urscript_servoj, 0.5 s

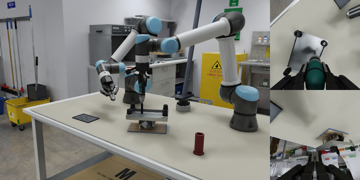R joints -24 -11 149 137 38 -82, 450 -240 144, 32 72 -61, -87 49 12, 2. L joints 39 12 96 108 90 1, 411 -41 218, -1 -1 -100, -62 -79 1, 35. Camera 1437 778 503, -74 -63 -22, -65 76 0
servoj([-0.4245, -0.1969, 2.5982, 2.3990, 0.6614, -1.4278]) # right
rq_move(250) # right
servoj([0.6840, 0.2144, 1.6685, 1.8816, 1.5645, 0.0205]) # left
rq_move(150) # left

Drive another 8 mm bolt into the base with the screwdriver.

servoj([-0.4406, -0.2081, 2.5737, 2.0738, 0.5206, -1.8916]) # right
rq_move(255) # right
servoj([0.6842, 0.2162, 1.6771, 1.8924, 1.5660, 0.0146]) # left
rq_move(180) # left
